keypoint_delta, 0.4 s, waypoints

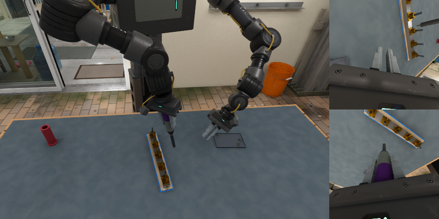R 21 524 555, 18 98 7, -83 11 55, 31. L 201 680 632, -59 75 -29, -81 -52 28, 12. Camera 777, 1 64 77, 100 -1 0

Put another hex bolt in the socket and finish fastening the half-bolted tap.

R505503493435510499502498480 L521496505515509480527523523
